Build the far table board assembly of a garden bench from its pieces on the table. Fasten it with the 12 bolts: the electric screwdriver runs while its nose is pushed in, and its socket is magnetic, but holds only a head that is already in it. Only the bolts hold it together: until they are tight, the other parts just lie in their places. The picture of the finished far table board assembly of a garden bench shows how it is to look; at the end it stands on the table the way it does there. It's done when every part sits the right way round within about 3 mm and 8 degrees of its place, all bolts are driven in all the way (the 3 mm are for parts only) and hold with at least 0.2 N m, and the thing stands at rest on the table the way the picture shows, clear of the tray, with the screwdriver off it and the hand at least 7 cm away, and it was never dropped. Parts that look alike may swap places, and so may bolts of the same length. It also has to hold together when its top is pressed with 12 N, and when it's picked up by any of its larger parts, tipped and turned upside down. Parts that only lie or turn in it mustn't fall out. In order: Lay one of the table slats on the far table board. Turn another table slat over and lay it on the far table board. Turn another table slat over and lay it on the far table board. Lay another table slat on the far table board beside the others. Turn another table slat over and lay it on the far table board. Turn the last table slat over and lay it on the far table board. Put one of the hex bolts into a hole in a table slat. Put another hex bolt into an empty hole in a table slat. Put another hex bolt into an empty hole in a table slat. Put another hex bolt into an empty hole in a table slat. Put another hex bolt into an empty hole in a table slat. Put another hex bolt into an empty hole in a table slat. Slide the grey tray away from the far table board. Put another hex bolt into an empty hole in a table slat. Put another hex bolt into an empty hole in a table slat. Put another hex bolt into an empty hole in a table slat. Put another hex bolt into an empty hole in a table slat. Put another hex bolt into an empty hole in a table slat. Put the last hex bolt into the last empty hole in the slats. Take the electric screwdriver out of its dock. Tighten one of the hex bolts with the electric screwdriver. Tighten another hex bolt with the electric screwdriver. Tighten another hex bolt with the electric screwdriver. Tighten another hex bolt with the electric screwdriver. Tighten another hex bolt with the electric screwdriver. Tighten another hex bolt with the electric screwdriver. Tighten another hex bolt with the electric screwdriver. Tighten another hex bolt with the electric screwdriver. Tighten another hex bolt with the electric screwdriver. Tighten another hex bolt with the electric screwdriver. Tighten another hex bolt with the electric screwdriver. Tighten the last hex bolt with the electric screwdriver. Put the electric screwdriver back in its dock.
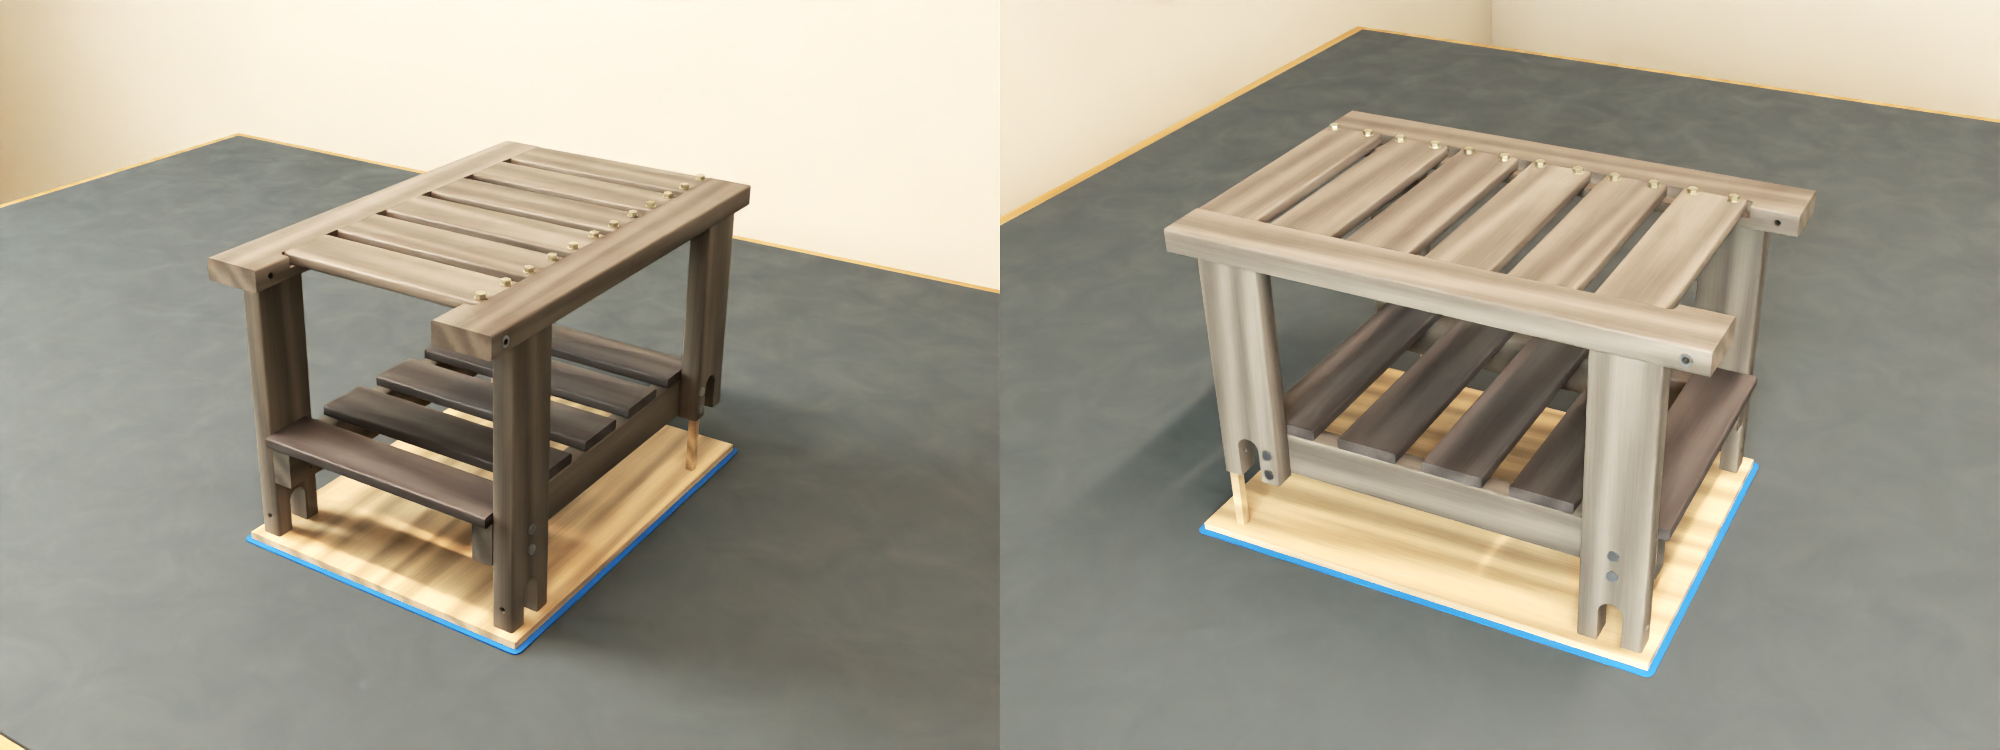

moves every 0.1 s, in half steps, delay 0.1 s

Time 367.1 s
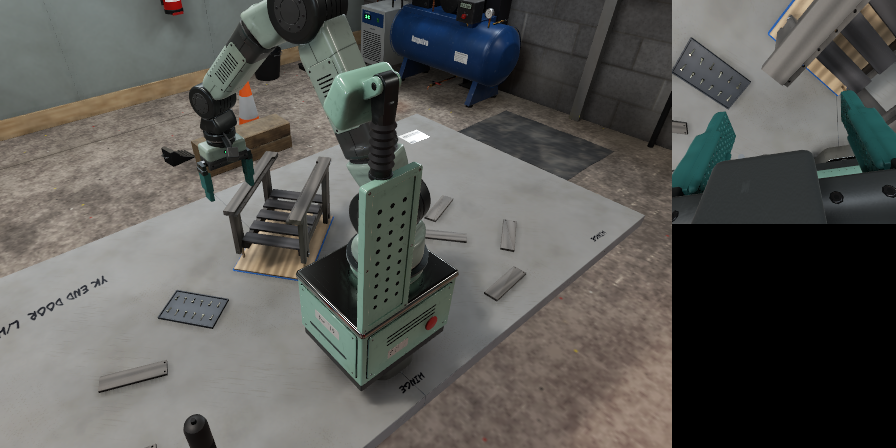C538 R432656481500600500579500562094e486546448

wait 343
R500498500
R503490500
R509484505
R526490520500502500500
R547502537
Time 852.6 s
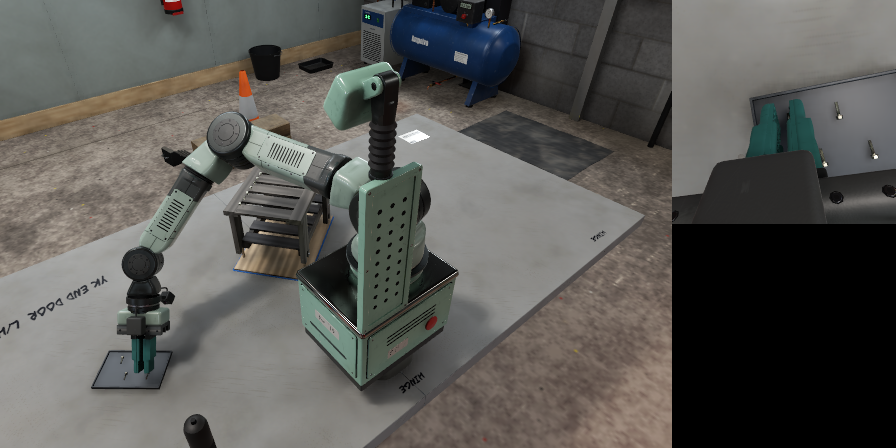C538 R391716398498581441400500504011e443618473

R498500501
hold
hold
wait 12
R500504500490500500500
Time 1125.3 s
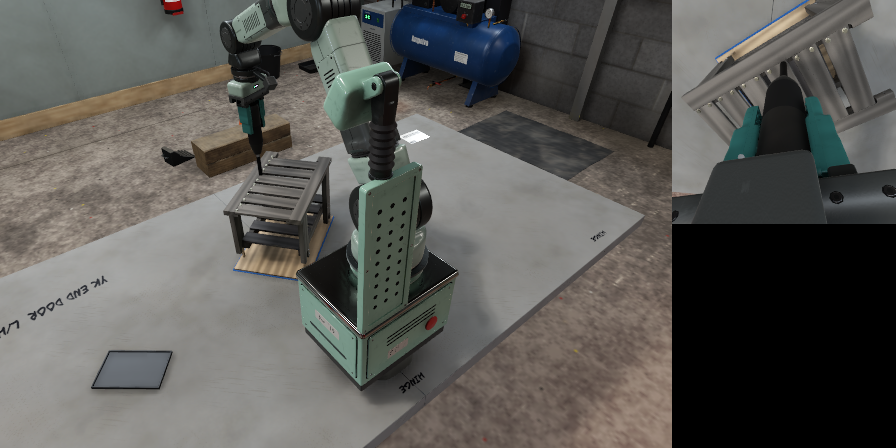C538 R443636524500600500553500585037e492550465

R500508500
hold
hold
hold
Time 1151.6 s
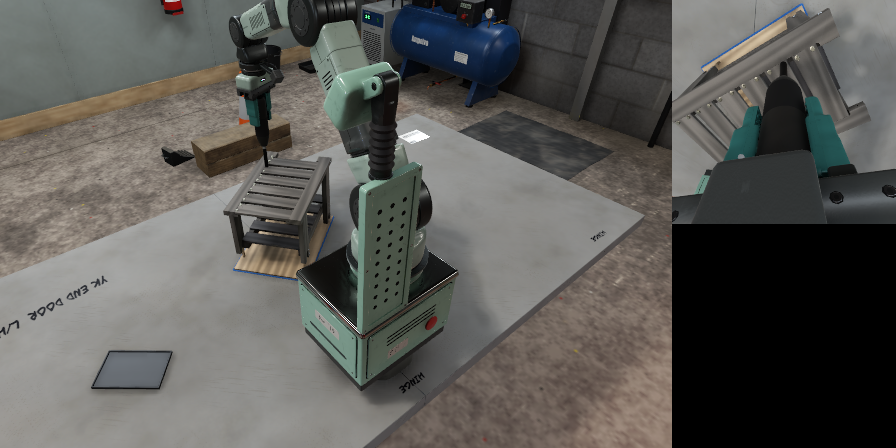C538 R446637535500600500553500585037e491555472

hold
hold
hold
hold
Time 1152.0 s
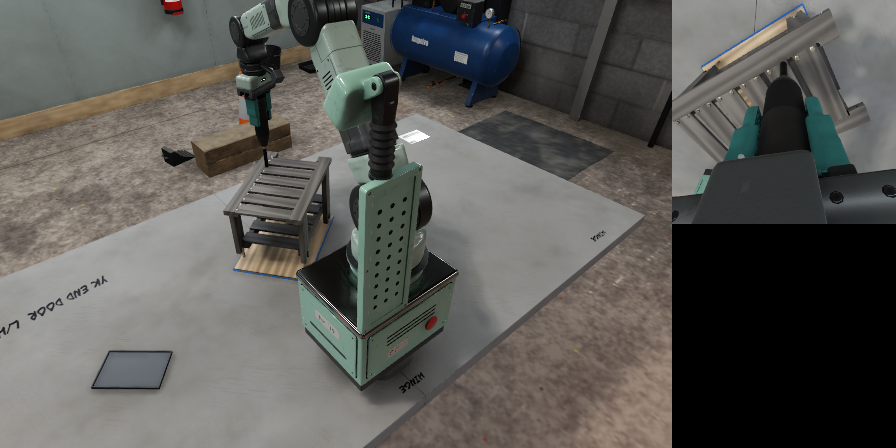C538 R446637535500600499553500585037e491555472

hold
hold
hold
hold
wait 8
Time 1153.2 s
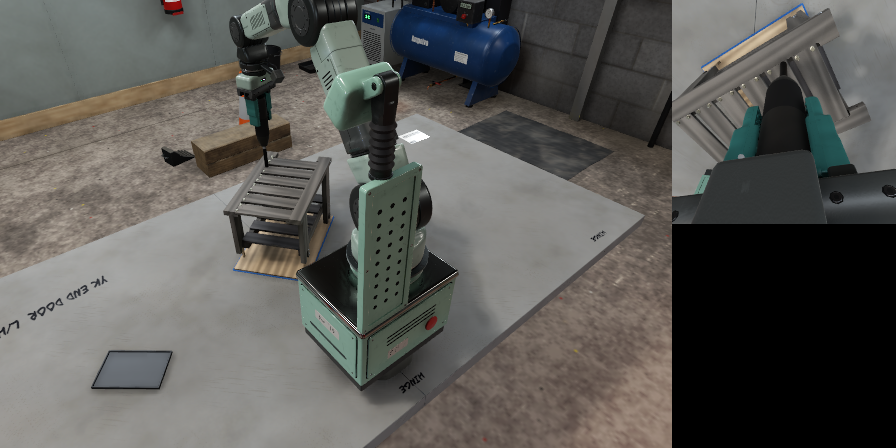C538 R446637535500600499553500585037e491555472

hold
hold
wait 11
R500498500
R500486500
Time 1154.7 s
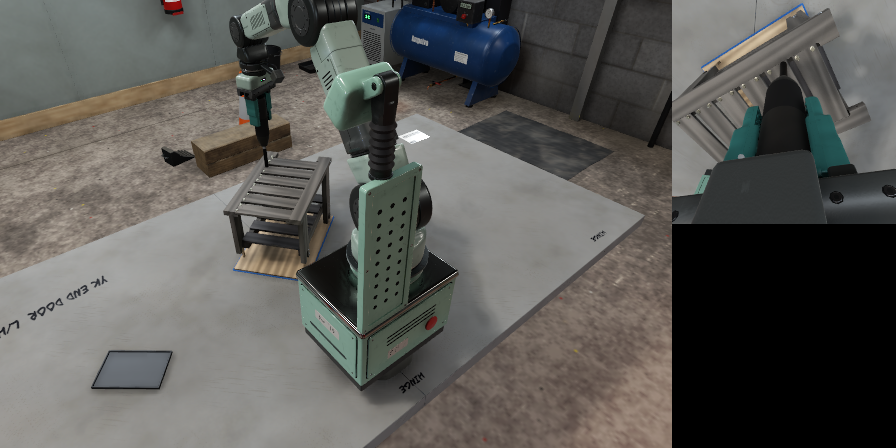C538 R446637535500600499553500585037e491555472

R501478502
R502472506
R505472516
R507486525
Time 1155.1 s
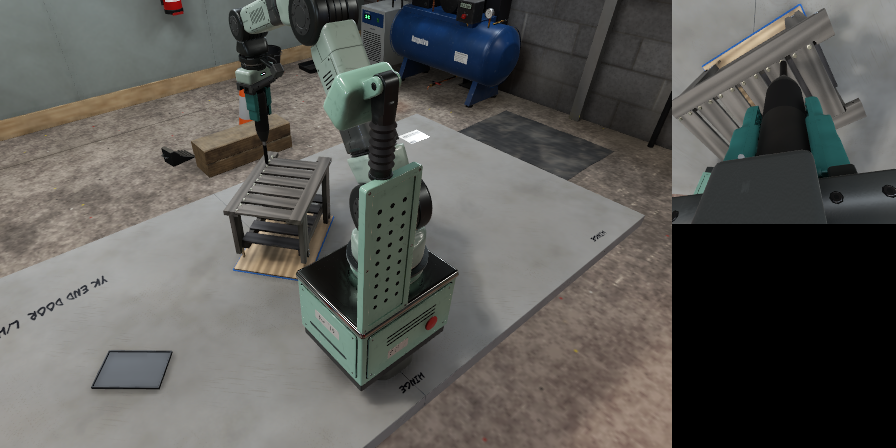C538 R446633536500600500553500585037e491555472

R507498525
R502502519
R502506509
R501504504
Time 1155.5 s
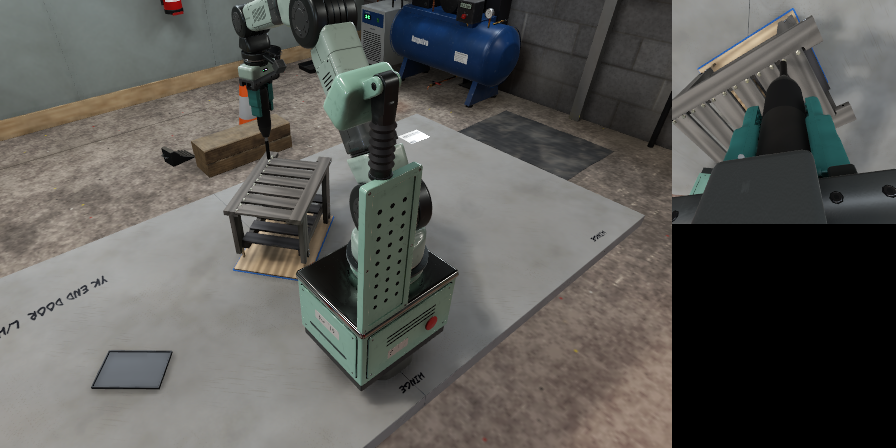C538 R447633541500600500553500585037e491557474

R501504502
R500502500
R500502500
R500500500
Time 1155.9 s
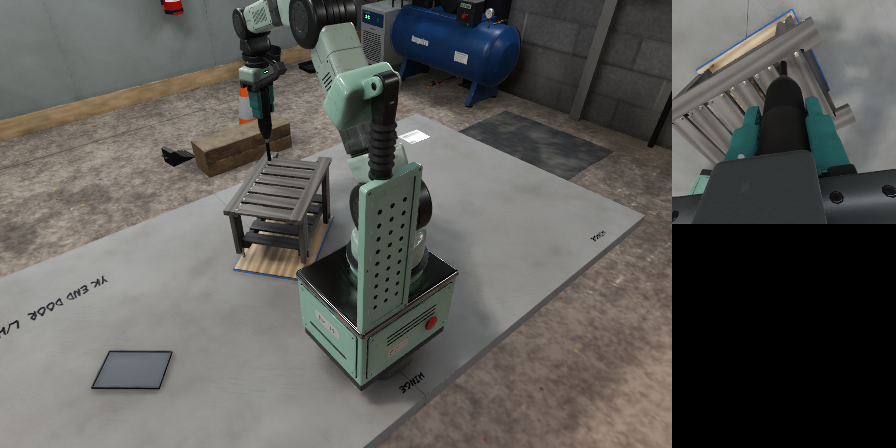C538 R447634541500600500553500585037e491557475

R500502500
hold
R500504503
hold
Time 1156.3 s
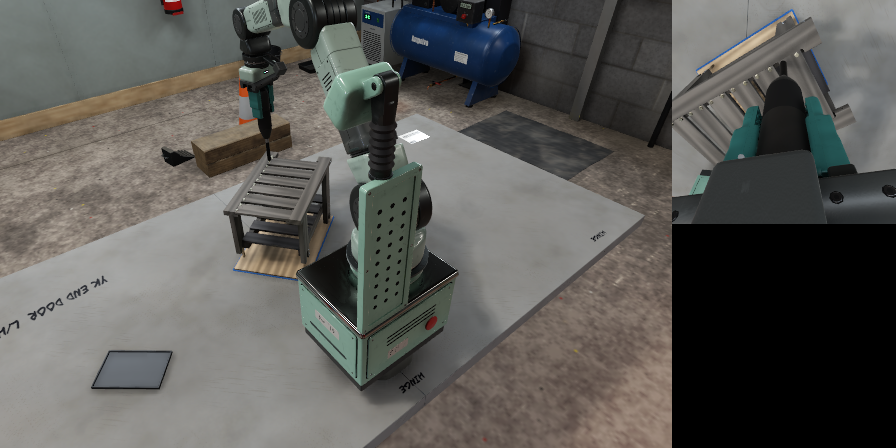C538 R447634541500600500553500585037e491557475

hold
R500506500
hold
R500506500
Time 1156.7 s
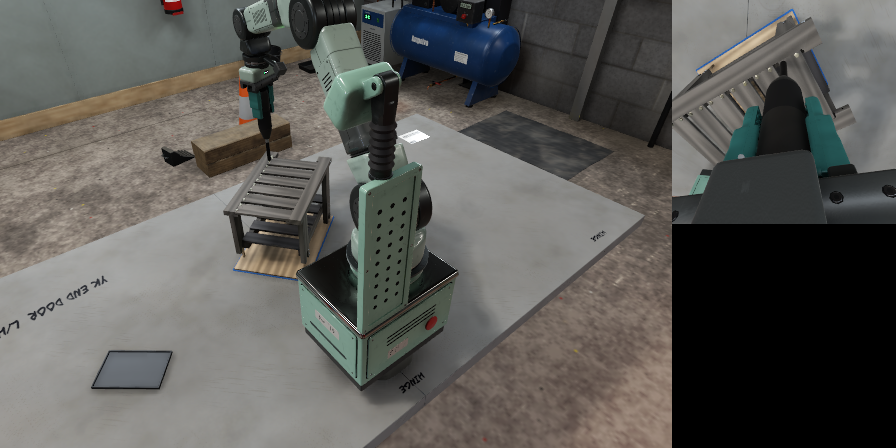C538 R447634541500600500553500585037e491557475

R500506500
hold
hold
hold
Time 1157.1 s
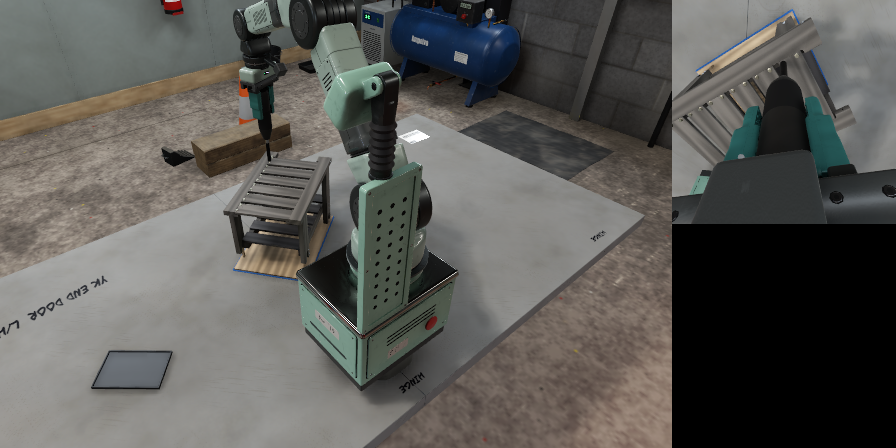C538 R447635541500600500553500585037e491557475

hold
hold
hold
hold
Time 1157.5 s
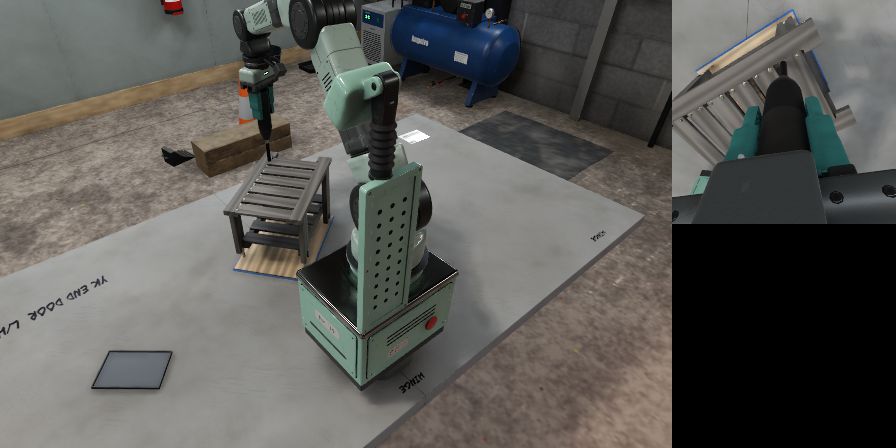C538 R447635541500600500553500585037e491557475

hold
hold
R500504500
R500506500
